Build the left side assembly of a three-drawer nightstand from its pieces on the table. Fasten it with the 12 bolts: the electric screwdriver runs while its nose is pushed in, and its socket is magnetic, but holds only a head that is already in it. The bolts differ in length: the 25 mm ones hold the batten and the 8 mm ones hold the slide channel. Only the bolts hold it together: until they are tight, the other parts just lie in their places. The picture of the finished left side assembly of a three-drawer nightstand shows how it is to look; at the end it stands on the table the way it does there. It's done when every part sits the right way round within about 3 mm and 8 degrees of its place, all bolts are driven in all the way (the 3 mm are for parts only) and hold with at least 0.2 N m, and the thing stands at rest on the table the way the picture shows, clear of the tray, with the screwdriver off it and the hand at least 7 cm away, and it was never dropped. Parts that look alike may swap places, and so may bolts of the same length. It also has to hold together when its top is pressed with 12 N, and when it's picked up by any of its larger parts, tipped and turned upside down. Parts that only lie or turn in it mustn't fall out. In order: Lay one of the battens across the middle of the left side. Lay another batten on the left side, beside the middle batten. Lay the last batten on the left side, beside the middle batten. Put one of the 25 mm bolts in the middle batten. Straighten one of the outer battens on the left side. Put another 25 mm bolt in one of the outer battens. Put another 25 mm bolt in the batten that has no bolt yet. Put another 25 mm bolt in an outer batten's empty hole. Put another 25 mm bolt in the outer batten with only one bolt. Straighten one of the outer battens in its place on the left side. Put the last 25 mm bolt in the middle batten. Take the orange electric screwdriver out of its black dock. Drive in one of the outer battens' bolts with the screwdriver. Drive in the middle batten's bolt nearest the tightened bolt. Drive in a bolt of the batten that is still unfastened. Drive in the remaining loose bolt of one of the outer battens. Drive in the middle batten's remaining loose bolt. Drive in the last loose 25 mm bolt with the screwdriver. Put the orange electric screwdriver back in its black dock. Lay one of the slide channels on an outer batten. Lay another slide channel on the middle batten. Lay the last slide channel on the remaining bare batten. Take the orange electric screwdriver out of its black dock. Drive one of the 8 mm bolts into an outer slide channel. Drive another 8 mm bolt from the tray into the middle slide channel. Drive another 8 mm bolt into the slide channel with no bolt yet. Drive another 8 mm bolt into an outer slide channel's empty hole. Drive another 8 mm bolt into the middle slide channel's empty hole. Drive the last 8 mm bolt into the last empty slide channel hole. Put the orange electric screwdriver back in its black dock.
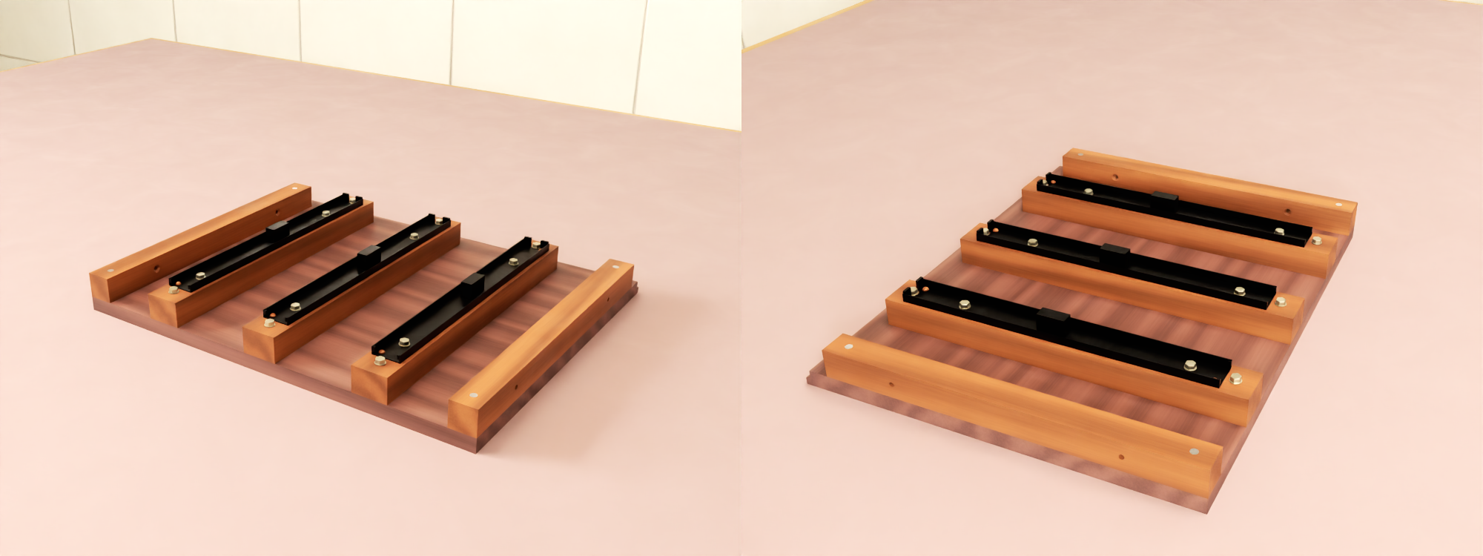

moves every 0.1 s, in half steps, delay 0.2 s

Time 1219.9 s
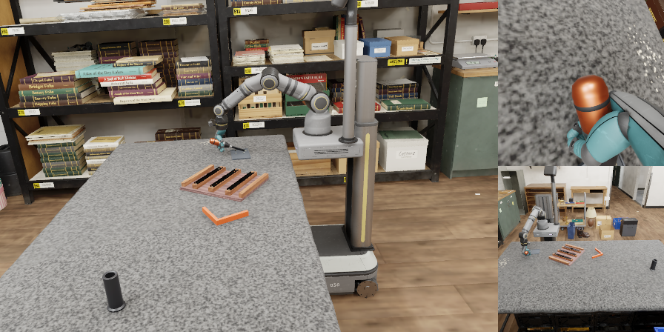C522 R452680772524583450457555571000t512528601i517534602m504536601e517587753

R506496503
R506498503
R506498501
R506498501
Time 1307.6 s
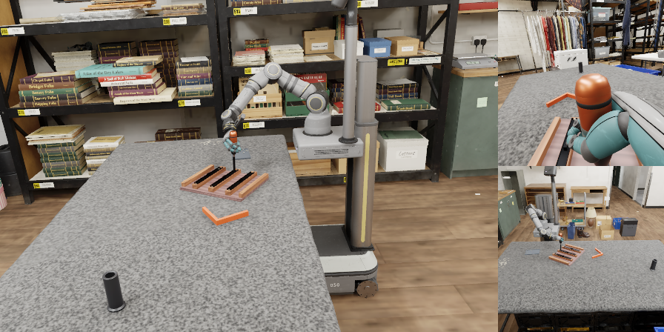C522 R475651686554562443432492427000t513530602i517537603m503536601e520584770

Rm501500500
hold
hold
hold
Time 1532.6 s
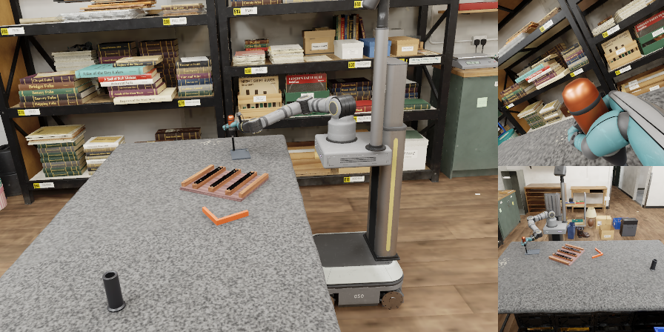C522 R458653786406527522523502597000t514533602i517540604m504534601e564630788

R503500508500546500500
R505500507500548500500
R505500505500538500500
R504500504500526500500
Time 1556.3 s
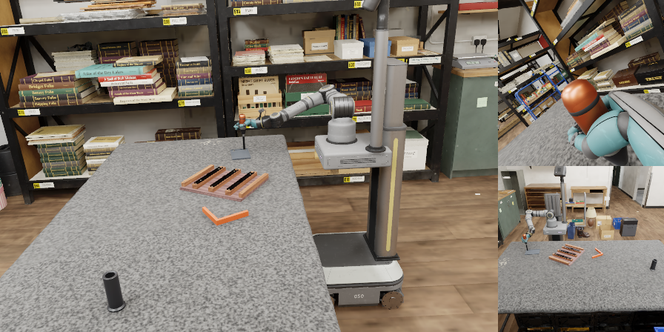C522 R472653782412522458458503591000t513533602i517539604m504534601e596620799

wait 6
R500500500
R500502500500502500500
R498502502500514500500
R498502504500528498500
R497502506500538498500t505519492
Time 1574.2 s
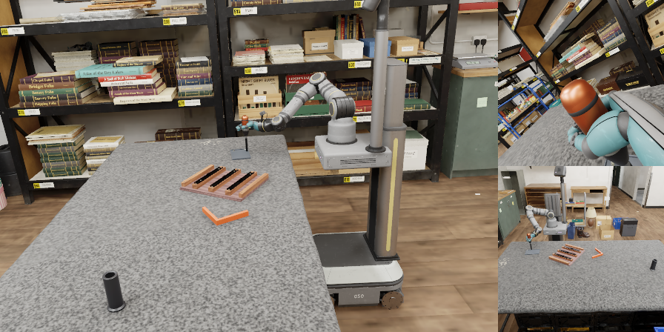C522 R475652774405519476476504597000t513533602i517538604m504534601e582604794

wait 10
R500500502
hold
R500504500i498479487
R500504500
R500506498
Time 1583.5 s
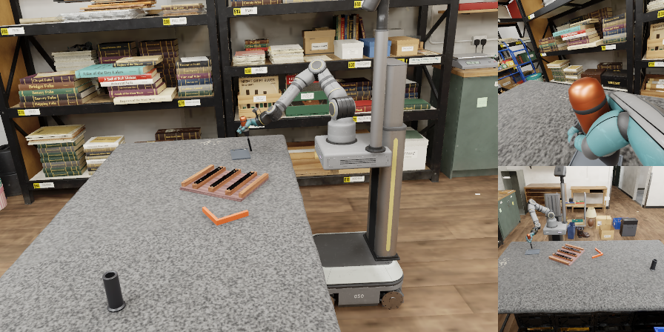C522 R477655774421557478476504597000t512533602i517538604m504534601e580585783

R498452502499482492500
R500462500499472490500
R504476500499464488500
R504488500500458486500t504519492
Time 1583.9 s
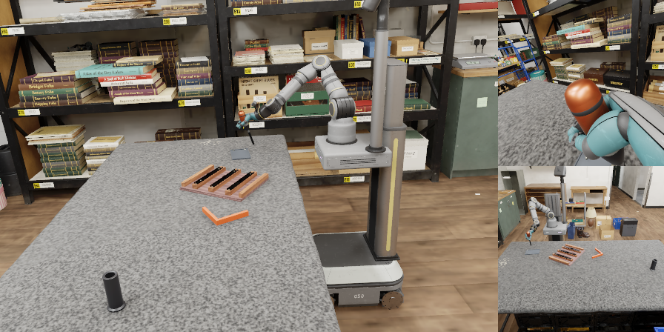C522 R476648774424559474471505596000t512534602i517539604m504534601e583580780

R506498499500454484500
R504502500500452484500
R504502498500450484500
R504502500500450484500
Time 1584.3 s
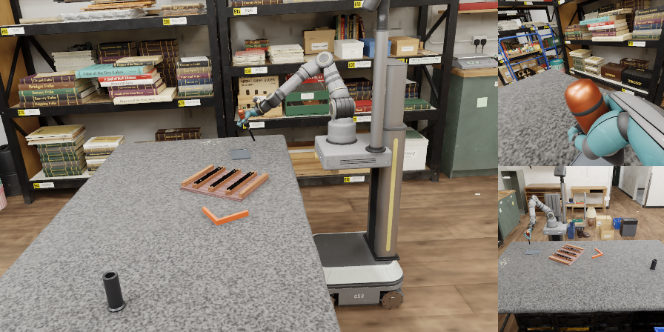C522 R477646773436564458451508587000t512534602i517539604m504534601e587576777

R506502499502450484500
R506502499504450483500
R506502499504452483500
R504504498504452483500
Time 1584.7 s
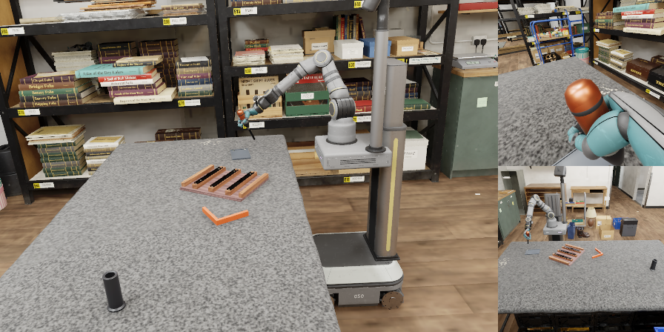C522 R478647772455569443430513571000t512534602i517539604m504534601e584572772

R504504498506452483500
R504506496506450483500
R505506495508450483500
R505506493508452483500
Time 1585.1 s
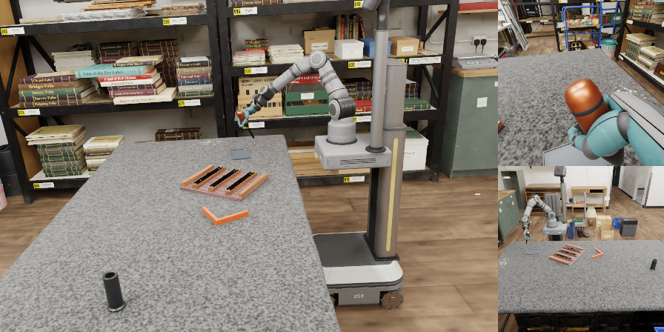C522 R479648772477573436416518550000t512534602i517539604m504534601e579572769

R505508493510452485500
R503508494510452485500
R503508494511452487500
R503508494511452487500
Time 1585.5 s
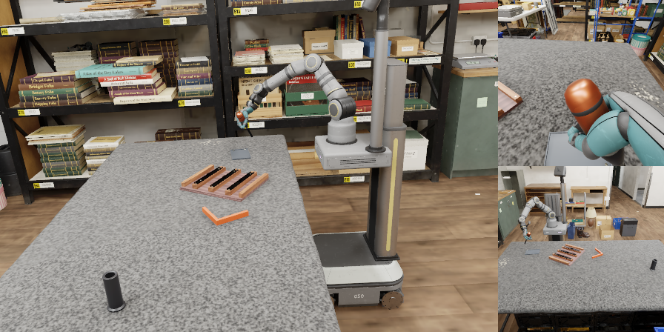C522 R480650771501577436407524527000t512534602i517539604m504534601e573576771

R505508491513452486500
R505508491513452488500
R505508489515450488500
R505508489515452488500
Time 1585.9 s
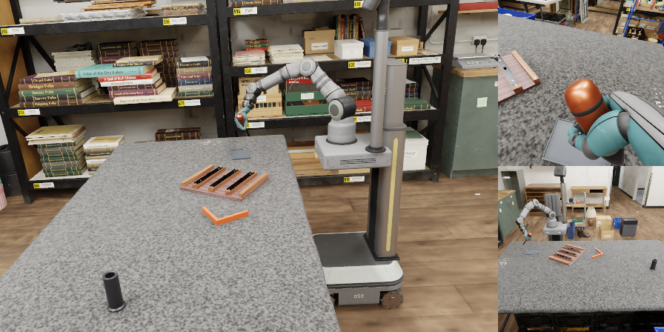C522 R482651770523580444405530504000t512534602i517539604m504534601e567581772

R505508489515452488500
R505510489515452490500
R505510489515452492500
R507512489517452492500
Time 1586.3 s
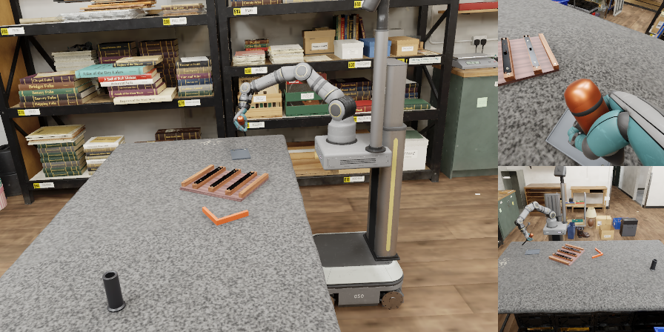C522 R483653769540582459409536482000t512534602i517539604m504534601e561586771

R507512489517452494500t505519492
R507510489517450494500
R507512489518450496500
R509510489520452496500
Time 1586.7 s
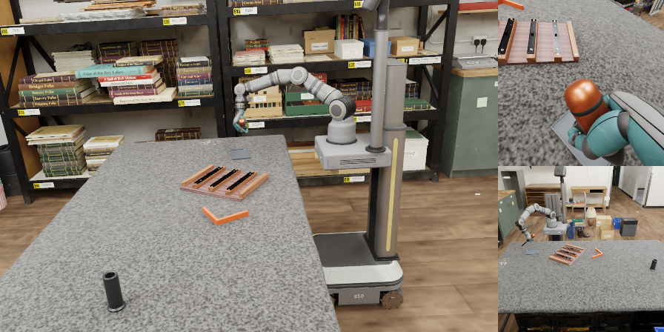C522 R484655767552583478418542462000t512533602i517539604m504534601e555590768

R509512487520452496500
R509512487520452498500
R509512487518452500500
R511512487518452502500
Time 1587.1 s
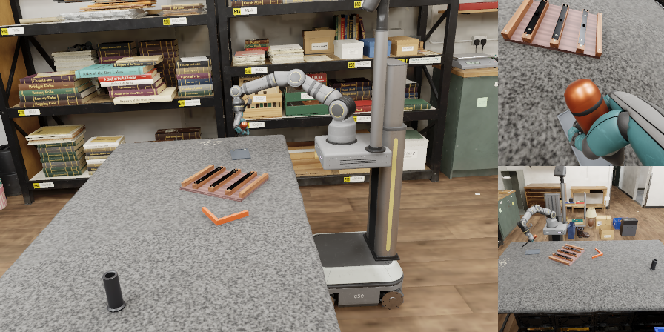C522 R485657766557582501431548446000t512533602i517539604m504534601e551592765

R511512487518452502500
R513514488520452502500e505480487
R513514488521452504500
R513514488519452506500
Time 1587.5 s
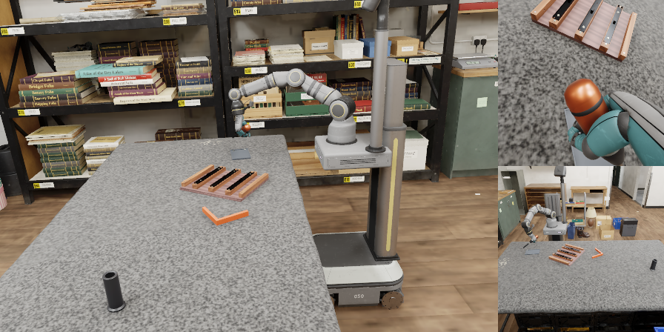C522 R487660765553581524446554435000t512533602i517539604m504534601e550591762

R513516488519454506500
R513522488517456506500
R511530491515460506500
R509542495511468507500
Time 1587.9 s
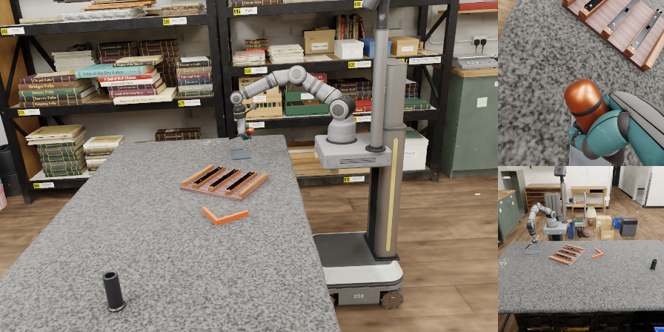C522 R489662764543579545463560430000t512533602i517539604m504534601e551587760

R508546497507478505500
R504544498504486504500
R502534498
hold
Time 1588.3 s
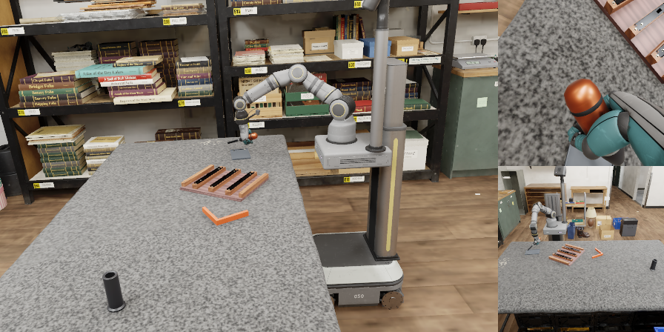C522 R490669763532577556473564428000t512533602i517539604m504534601e551586758

R500508500i498479487
hold
hold
R500498500498500502500
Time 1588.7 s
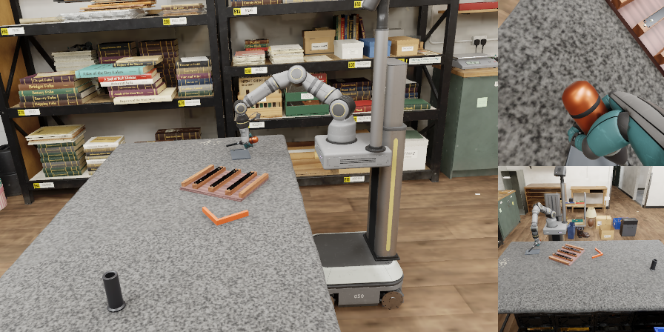C522 R490672763530576557474564428000t512534602i517539604m504534601e550587758

hold
hold
hold
hold
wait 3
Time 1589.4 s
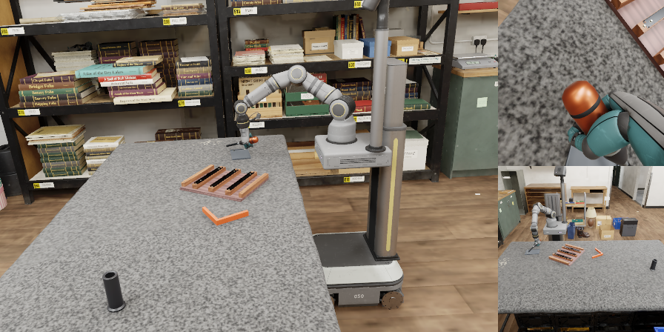C522 R490673763530577557474564428000t513533602i517539604m504534601e551587758

hold
hold
hold
hold
hold
Rt505519492
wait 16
Rt506519492
R502498500500502500500
R502500500500504498500
R506502499500508496500
R512504499499512492500
R516508500499516490500
R518510500499518488500
R518512500498518486500
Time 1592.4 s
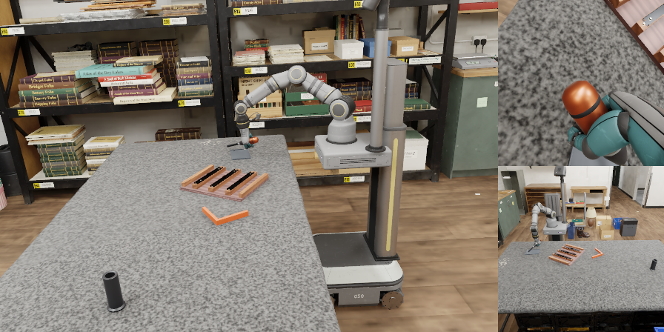C522 R491673763533576556473564428000t513533602i517539604m504534601e550587758

R516510498496518486500
R514510500497518488500
R512510501497518488500
R510512503499514490500
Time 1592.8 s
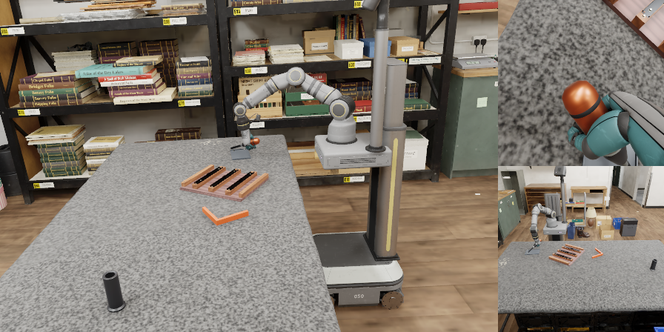C522 R494675762544574551471566431000t513533602i517539604m504534601e549589759

R506512501499510492500
R502512502
R500508502
hold
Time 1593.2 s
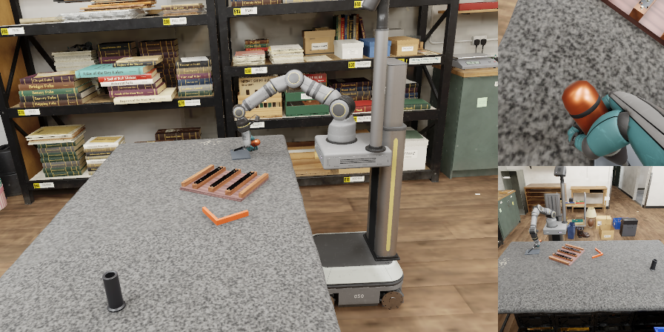C522 R496677763552571547469567432000t513533602i517539604m504534601e547592759

hold
hold
hold
hold
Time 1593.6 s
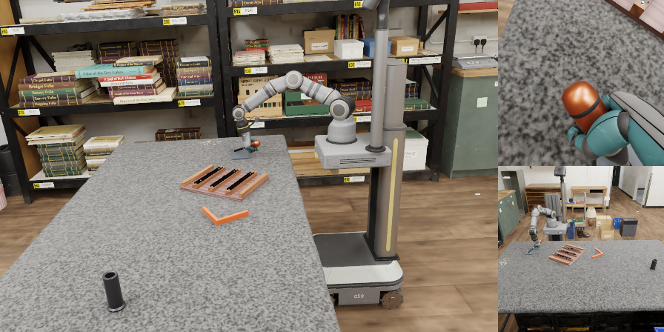C522 R496678763553571546469567433000t513533602i517539604m504534601e547593759

hold
Ri498478487
hold
Ri498479487
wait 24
R498498502
hold
R497496506
R495496509
R491496511
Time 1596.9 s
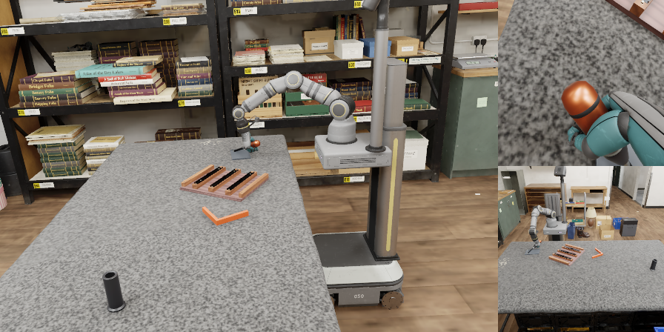C522 R496678763553571546469567433000t513534602i517539604m504534601e547593759

R489496509
R489496509
R489496511
R491498511
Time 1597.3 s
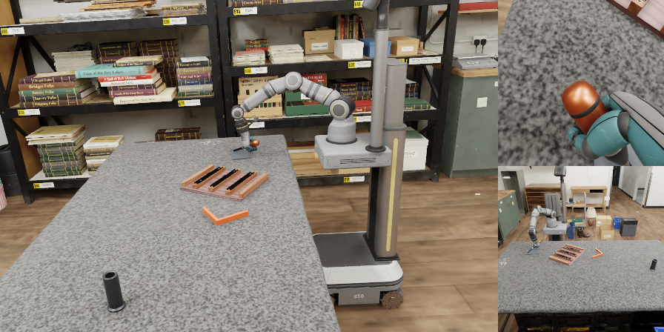C522 R494678764553571546469567433000t513534602i517539604m504534601e546594759

R493498509
R496498502
R502496498
R504498496
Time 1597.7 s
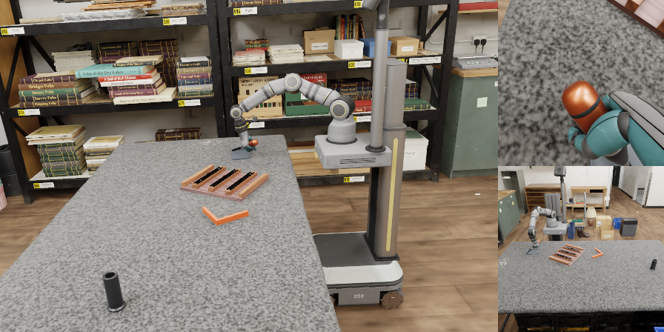C522 R493678766553571546469567433000t513534602i517539604m504534601e546596759

R505498495
hold
R504498498
hold
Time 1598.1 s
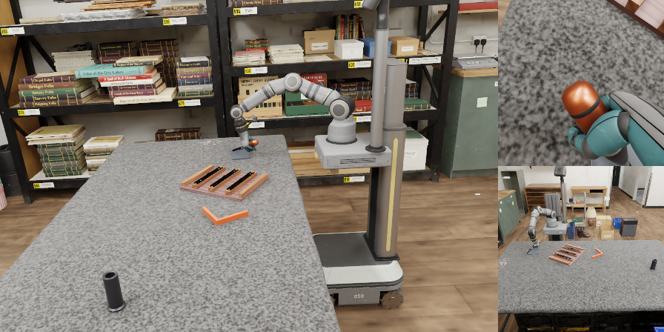C522 R493678765553571546469567433000t513534602i517539604m504534601e546595759

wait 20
Rt505518493
hold
Ri498479487
Rt505519492
hold
hold
hold
hold
hold
hold
R498498502t506519492
R496498502
R495498505
R495498505
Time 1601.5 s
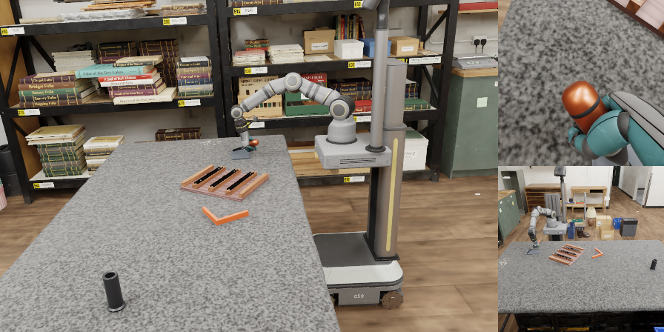C522 R494678765553571546469567433000t513533602i517538604m504534601e546595759

R495498505
R495498505
hold
R496498504
